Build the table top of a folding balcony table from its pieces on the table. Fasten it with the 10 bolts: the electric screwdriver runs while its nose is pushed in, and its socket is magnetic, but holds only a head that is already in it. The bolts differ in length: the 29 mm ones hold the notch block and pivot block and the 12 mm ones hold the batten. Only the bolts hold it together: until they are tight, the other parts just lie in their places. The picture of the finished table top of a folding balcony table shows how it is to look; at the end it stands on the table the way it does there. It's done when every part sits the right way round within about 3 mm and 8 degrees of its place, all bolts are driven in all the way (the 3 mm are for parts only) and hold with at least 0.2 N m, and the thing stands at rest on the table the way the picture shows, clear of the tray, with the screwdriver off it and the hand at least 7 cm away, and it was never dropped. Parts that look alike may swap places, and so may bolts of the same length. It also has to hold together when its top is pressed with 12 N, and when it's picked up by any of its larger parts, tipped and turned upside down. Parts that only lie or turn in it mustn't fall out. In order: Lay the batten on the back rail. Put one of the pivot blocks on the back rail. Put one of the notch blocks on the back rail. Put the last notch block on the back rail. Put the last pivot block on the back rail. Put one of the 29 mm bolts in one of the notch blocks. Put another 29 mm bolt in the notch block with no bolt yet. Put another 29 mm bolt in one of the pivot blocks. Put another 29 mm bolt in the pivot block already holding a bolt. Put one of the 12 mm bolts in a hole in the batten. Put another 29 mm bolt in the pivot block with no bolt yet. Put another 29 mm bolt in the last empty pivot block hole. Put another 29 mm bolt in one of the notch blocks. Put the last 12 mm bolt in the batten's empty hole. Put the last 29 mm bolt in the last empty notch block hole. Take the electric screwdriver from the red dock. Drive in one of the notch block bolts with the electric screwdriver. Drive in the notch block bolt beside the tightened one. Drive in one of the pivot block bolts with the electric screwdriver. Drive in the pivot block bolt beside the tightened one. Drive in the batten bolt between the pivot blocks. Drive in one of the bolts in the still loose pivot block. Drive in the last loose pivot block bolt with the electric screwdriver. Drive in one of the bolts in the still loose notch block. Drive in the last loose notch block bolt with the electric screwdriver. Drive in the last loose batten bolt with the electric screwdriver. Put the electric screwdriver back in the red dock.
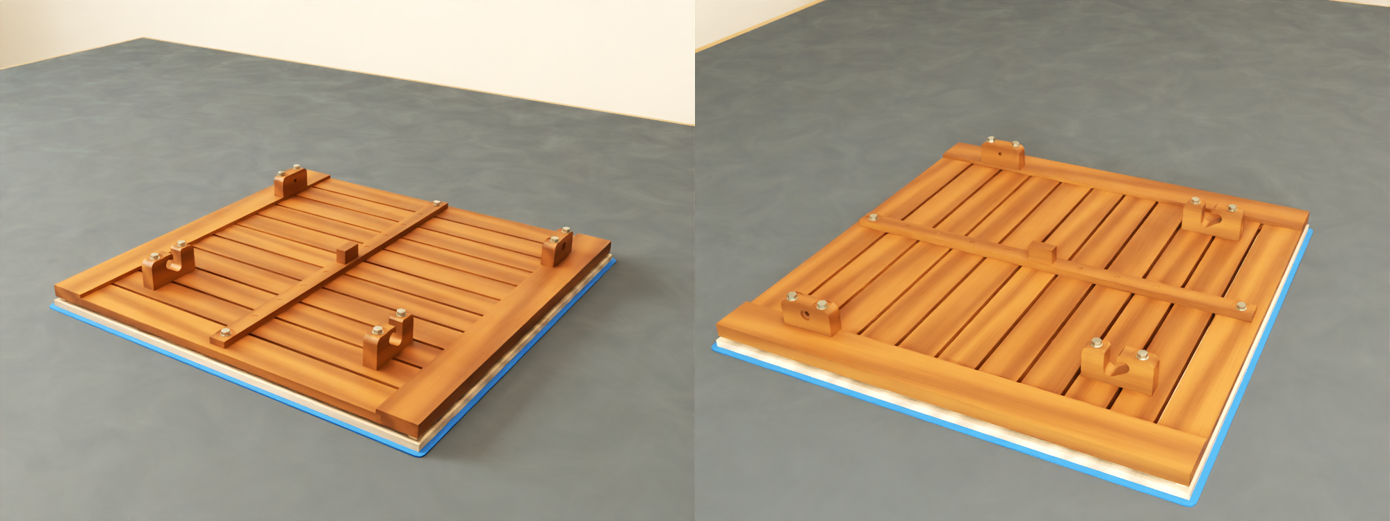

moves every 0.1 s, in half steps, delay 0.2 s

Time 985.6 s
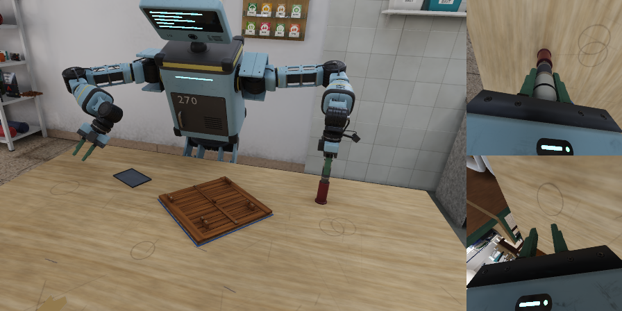C524 R353631516445577467581559504028e328570585 L596630504500600499473499404031e609549575

hold
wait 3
L500496500500500500522
L500498500
hold
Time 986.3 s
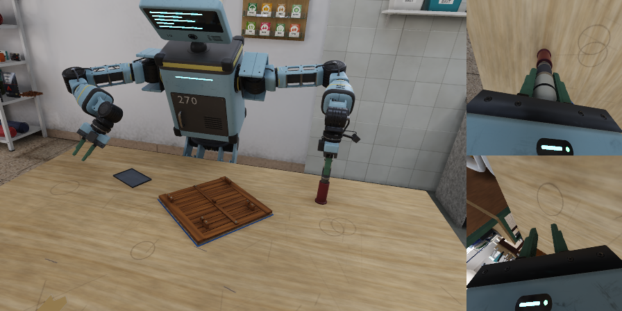C524 R353631516445577467581559505028e328570585 L596630504500600499473499404031e609549575

hold
L500502500500500500503
hold
hold
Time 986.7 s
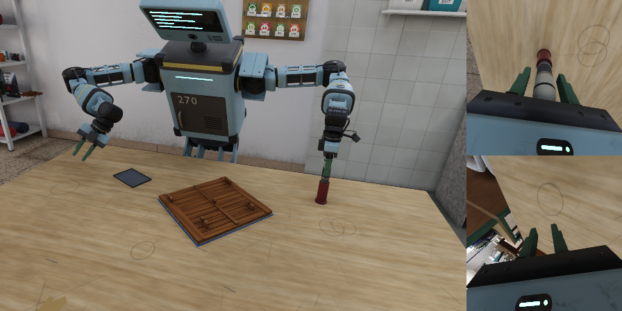C524 R353631516445577467581559504028e328570585 L596630504500600499473499404056e609549576

L498492500
L498482500
L500464500
L500444498
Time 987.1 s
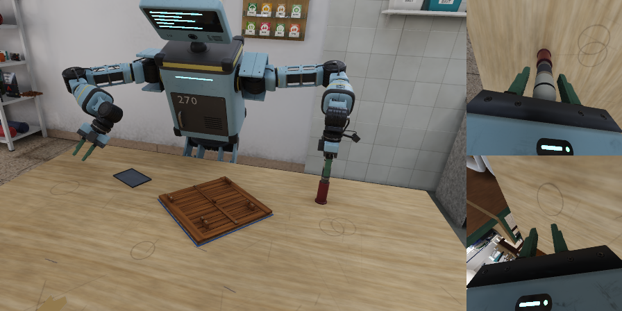C524 R353631516445577467581559504028e328570585 L596629504500600499473499404056e609549576

L498430500
L497426503
L500434502
L502446501
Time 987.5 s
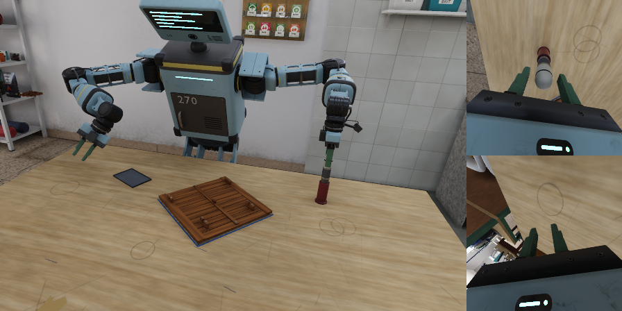C524 R353631516445577467581559504028e328570585 L595616504500600499473499404056e609546579

L504464499
L501478498
L500490498
hold
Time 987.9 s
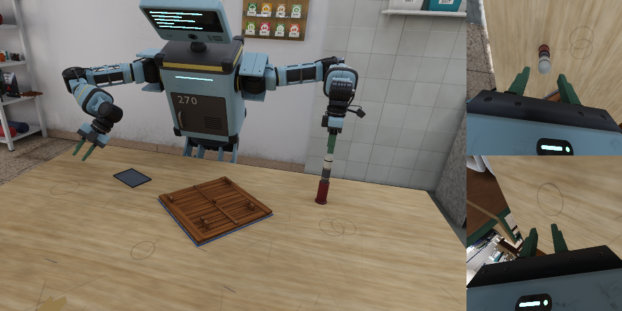C524 R353631516445577467581559504028e328570585 L596606504501600499473499404056e609545580

hold
hold
hold
hold
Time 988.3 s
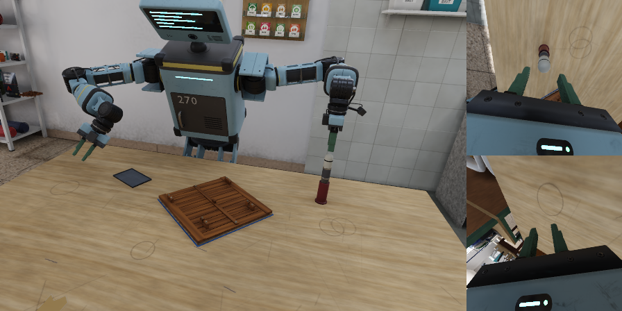C524 R353631516445577467581559504028e328570585 L596605504500600499473499404056e609545580

hold
hold
hold
hold
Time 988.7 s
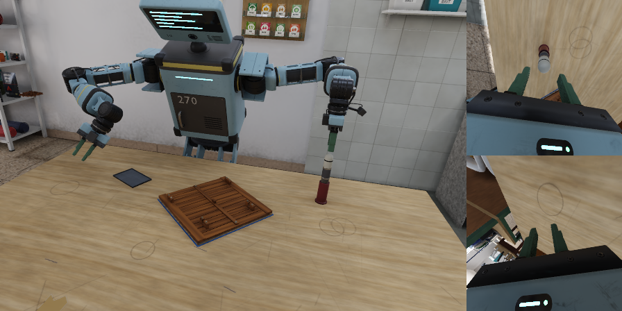C524 R353631516445577467581559504028e328570585 L596605504500600499473499404056e609545580

hold
hold
hold
hold
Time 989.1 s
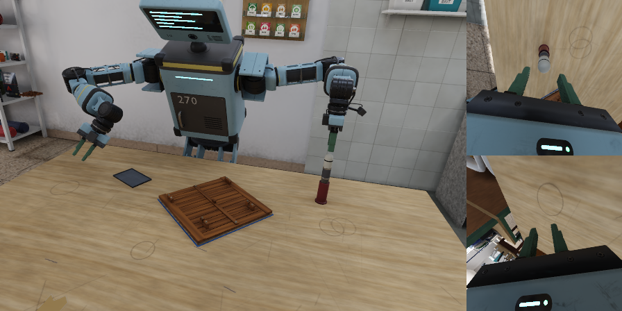C524 R353631516445577467581559504028e328570585 L596605504500600499473499404056e609545580

done
